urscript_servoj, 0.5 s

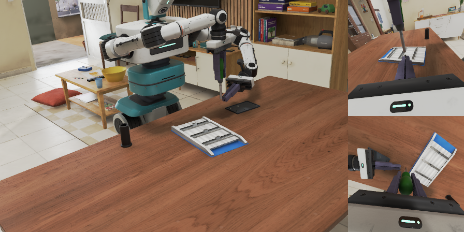R joints 106 0 -86 79 -76 96 -112, 421 70 221, 1 0 -100, 21 -98 0, 35. L joints 50 71 -79 111 161 -34 73, 412 110 103, 20 -95 -26, -98 -20 -3, 2. Torso joints 291. Base. Camera 1553 -1097 722, -73 57 -39, 64 77 -7
servoj([1.8418, 0.0004, -1.5045, 1.3776, -1.3275, 1.6793, -1.9527]) # right
rq_move(186) # right
servoj([0.8706, 1.2410, -1.3809, 1.9347, 2.8183, -0.5976, 1.2769]) # left
rq_move(252) # left
set_torso([0.291])
set_base([0.000, 0.000, 0.0000])

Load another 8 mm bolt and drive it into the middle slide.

servoj([1.8437, -0.0006, -1.5029, 1.3749, -1.3257, 1.6817, -1.9538]) # right
rq_move(255) # right
servoj([0.7556, 1.1360, -1.2797, 1.9013, 2.7402, -0.5550, 1.3394]) # left
rq_move(255) # left
set_base([0.000, 0.000, -0.0001])
